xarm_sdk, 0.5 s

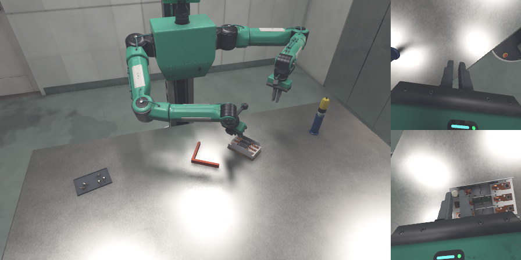R 545 158 63, -27 40 -88, 81 59 2, 14. L 434 401 153, 0 0 -100, -81 -58 1, 11. Base. Camera 1457 -287 943, -74 19 -65, 25 97 -1
right.set_servo_cartesian([545.5, 157.5, 62.9, 178.7, -28.5, 126.4])
right.set_gripper_position(105)
left.set_servo_cartesian([434.4, 400.9, 152.6, 179.7, -0.1, -54.6])
left.set_gripper_position(83)
base.move(0.0, 0.0, 0.0)

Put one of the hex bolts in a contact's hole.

right.set_servo_cartesian([545.3, 157.6, 55.2, 178.7, -28.5, 126.5])
right.set_gripper_position(71)
